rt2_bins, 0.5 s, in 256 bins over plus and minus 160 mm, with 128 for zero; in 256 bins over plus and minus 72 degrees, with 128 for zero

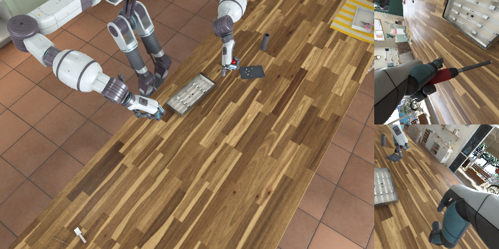R 558 -581 283, 0 0 -100, 86 51 0, 17, tips 25 32 133, 26 85 135, 9 55 93. L 731 -29 218, 72 29 -63, -15 95 27, 0, tips 84 -118 98, 31 -41 84, 7 -41 73. Base. Camera 1125 -1093 1469, -30 42 -86, 82 58 0

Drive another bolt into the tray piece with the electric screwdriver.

0 128 128 128 128 128 128 218 128 128 128 128 128 128 128 128 128 54 72 143 112 101 139 255 128 128 128 128 128 128 128 128 128 128 128 128
